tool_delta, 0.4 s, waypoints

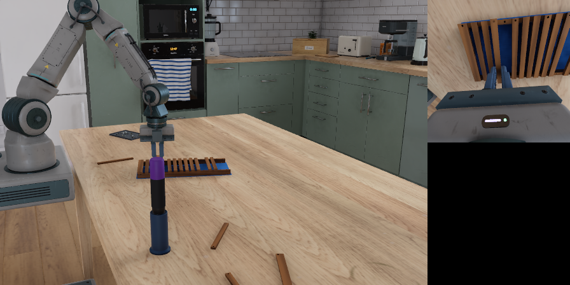R -188 465 1453, 0 100 0, 99 0 12, 10. Base. Camera 513, 0 27 96, 100 0 0

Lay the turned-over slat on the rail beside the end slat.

R500500504500500500497 B500500500
